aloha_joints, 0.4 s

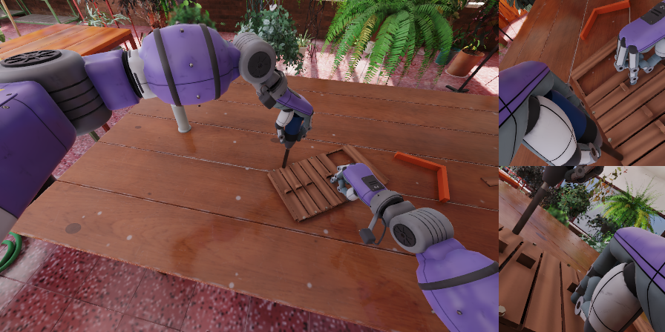R joints 37 40 -24 108 38 -24 1, 550 -147 20, 48 27 -83, 72 41 56, 0, tips 21 44 81, 17 49 125, 7 44 75, -10 40 66. L joints 115 30 -87 87 88 -54 -4, 576 -1 136, -2 1 -100, -50 87 2, 27, tips 17 -26 124, 21 -68 125, 4 -68 124, -13 -65 122. Torso joints 362. Base. Head 13 50. Camera 179 17 476, 63 14 -77, 22 -97 0
[2.010, 0.516, -1.513, 1.517, 1.527, -0.950, -0.065, 0.28, 0.017, -0.026, 0.124, 0.021, -0.068, 0.125, 0.004, -0.068, 0.124, -0.013, -0.065, 0.122, 0.648, 0.698, -0.414, 1.893, 0.667, -0.426, 0.012, 0.00, 0.021, 0.044, 0.081, 0.017, 0.049, 0.125, 0.007, 0.044, 0.075, -0.010, 0.040, 0.066, 0.362, 0.000, 0.000, 0.000, 0.225, 0.874]

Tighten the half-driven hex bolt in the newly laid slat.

[2.030, 0.487, -1.520, 1.499, 1.523, -0.989, -0.051, 0.12, 0.018, -0.056, 0.113, 0.020, -0.051, 0.120, 0.004, -0.061, 0.123, -0.013, -0.065, 0.122, 0.651, 0.696, -0.422, 1.880, 0.669, -0.425, 0.007, 0.00, 0.021, 0.044, 0.081, 0.017, 0.045, 0.123, 0.007, 0.044, 0.074, -0.010, 0.040, 0.066, 0.361, 0.000, 0.000, 0.000, 0.223, 0.874]
